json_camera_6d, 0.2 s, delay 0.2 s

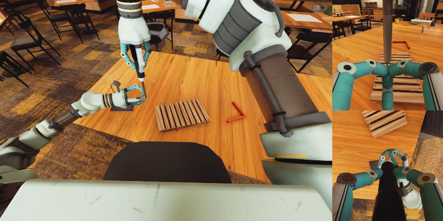R -98 -166 413, -5 58 81, -63 61 -47, 22, tips 0 -17 146, 17 10 146, -18 10 147. L -98 -74 542, 95 -17 25, 29 38 -88, 0, tips 0 7 132, 7 -4 132, -6 -4 132. Base. Camera 598, 0 -58 -81
{"right": {"position": [-0.098, -0.166, 0.413], "rotation": [0.773, 0.537, -0.338, -0.633, 0.613, -0.473], "gripper": 0.022, "thumb": [0.000, -0.017, 0.146], "index": [0.017, 0.010, 0.146], "middle": [-0.018, 0.010, 0.147]}, "left": {"position": [-0.098, -0.074, 0.542], "rotation": [-0.055, -0.911, -0.408, 0.294, 0.375, -0.879], "gripper": 0.000, "thumb": [0.000, 0.007, 0.132], "index": [0.007, -0.004, 0.132], "middle": [-0.006, -0.004, 0.132]}, "base": [0.000, 0.000, 0.000]}

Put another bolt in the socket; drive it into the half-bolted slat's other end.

{"right": {"position": [-0.098, -0.166, 0.412], "rotation": [0.773, 0.537, -0.338, -0.633, 0.613, -0.473], "gripper": 0.008, "thumb": [0.000, 0.000, 0.136], "index": [-0.010, -0.003, 0.129], "middle": [0.010, -0.003, 0.128]}, "left": {"position": [-0.098, -0.078, 0.538], "rotation": [-0.055, -0.911, -0.408, 0.294, 0.376, -0.879], "gripper": 0.000, "thumb": [0.000, 0.005, 0.131], "index": [0.002, -0.001, 0.129], "middle": [-0.003, -0.001, 0.129]}, "base": [0.000, 0.000, 0.000]}
